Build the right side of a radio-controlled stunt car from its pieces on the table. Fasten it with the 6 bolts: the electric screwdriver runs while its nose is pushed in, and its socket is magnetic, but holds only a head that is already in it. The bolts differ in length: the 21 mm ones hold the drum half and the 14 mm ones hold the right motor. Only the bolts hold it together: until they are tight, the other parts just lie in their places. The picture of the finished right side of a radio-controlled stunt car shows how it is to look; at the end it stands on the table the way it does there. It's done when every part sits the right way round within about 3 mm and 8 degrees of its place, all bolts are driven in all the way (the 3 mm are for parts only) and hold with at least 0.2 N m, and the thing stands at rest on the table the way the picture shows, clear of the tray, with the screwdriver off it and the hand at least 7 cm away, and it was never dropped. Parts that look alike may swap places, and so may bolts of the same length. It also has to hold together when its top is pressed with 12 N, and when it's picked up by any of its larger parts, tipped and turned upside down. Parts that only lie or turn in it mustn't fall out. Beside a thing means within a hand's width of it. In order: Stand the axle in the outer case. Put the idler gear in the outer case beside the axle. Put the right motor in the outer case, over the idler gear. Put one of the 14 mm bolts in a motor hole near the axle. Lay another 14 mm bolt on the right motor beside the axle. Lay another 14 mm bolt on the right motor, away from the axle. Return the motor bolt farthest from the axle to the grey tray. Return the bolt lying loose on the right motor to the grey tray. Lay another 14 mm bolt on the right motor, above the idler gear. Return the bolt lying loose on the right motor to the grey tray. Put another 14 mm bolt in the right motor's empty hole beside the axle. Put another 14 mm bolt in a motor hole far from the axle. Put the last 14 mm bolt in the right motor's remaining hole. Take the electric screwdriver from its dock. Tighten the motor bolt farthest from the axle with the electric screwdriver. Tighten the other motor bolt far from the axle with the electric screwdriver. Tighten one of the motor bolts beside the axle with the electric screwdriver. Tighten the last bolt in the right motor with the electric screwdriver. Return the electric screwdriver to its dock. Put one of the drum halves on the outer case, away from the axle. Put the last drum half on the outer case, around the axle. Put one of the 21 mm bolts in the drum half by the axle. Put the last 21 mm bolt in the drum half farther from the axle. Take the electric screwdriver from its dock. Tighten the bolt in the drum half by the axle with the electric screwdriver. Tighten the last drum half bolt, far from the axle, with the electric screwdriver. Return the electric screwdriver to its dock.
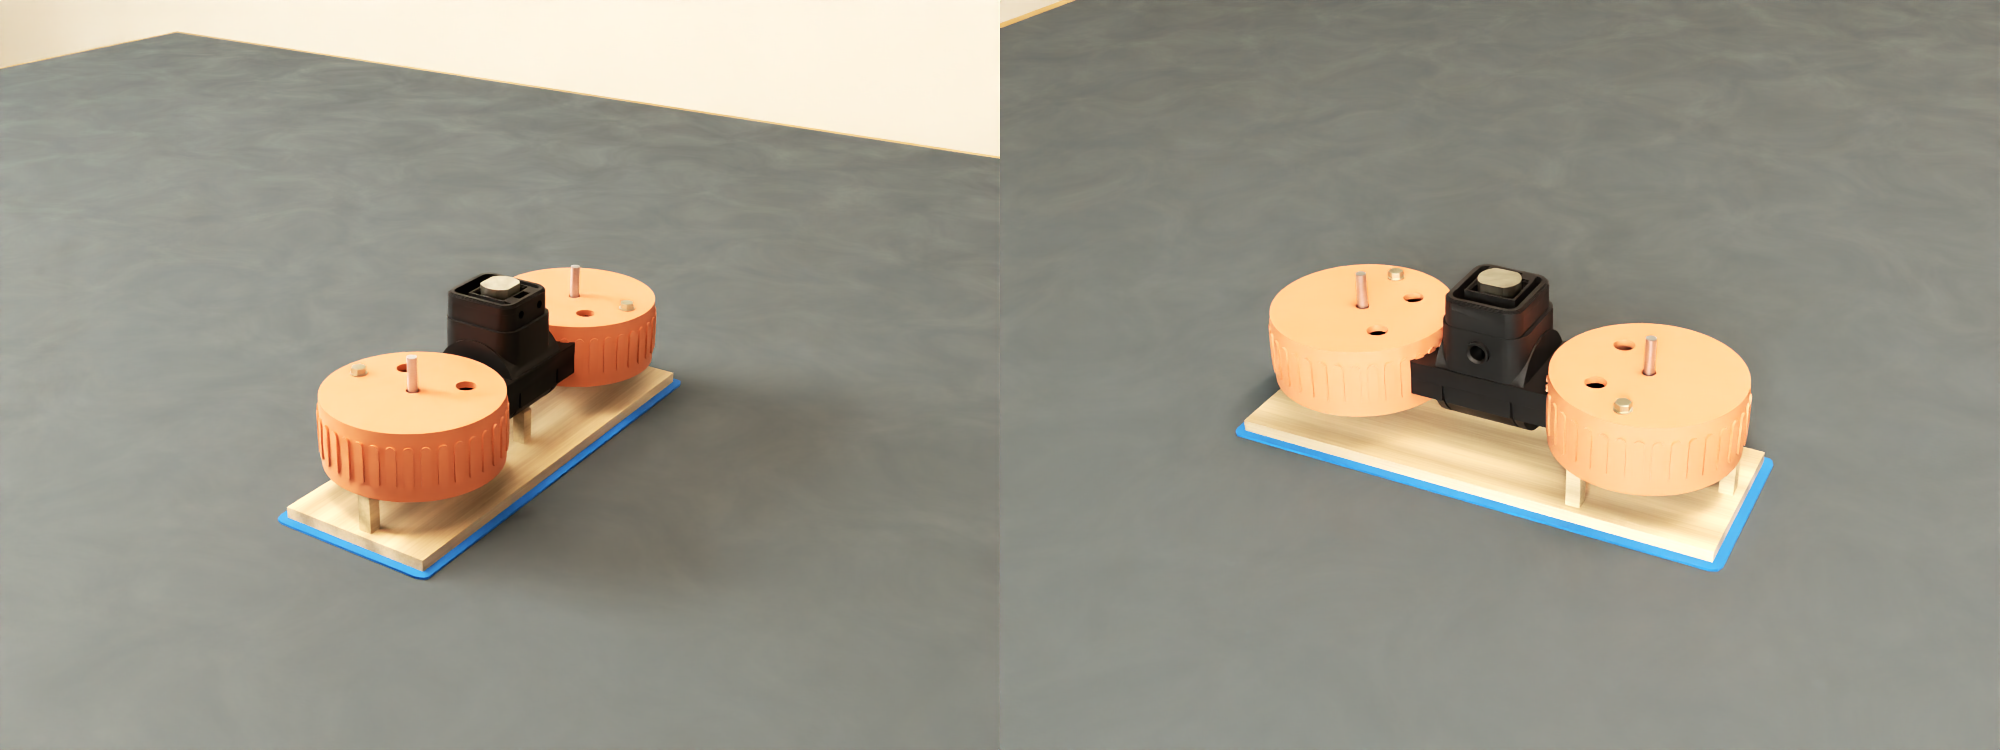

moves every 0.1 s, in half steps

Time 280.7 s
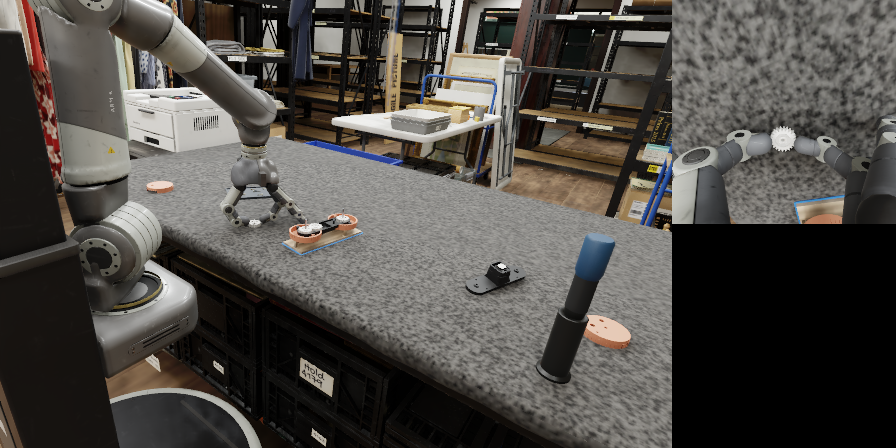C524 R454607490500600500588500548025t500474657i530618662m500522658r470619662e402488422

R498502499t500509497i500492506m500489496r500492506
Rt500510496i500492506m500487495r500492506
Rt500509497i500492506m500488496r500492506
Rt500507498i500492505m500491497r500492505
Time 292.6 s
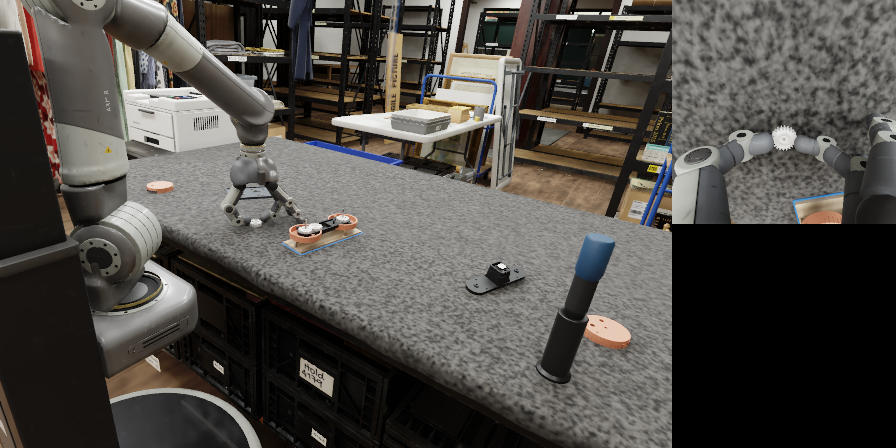C524 R454606490502600502588498548024t500475658i530610668m500522659r470611668e399489422

R495496497497498505500i500492505r500492505
R494490499t500509496i500492505m500486493r500492505
R488484505498496504500i500492505r500492505
R481478514500492504500i500493504r500492505
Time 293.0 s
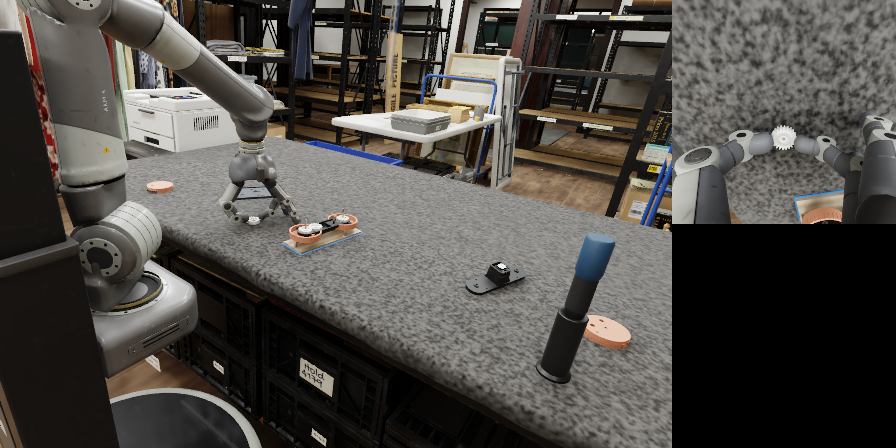C524 R452604490500600501587499550024t500475658i530603673m500522659r470603672e397489422

R470470525504488505500r500494503
R459466532505484503500
R443466542507478504500i500498501
R433470552509474505500r500498501e478502495
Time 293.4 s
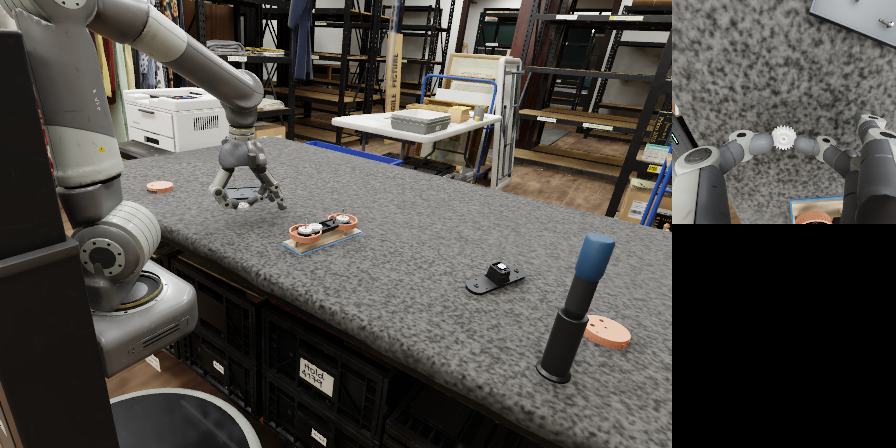C524 R443596498498600505580499560024t500475658i530599675m500522659r470597676e392489420

R426476555510472508500r500497501
R423480561510470508500i500499500
R421486561511470508500r500499500
R421488561511470508500i500499500
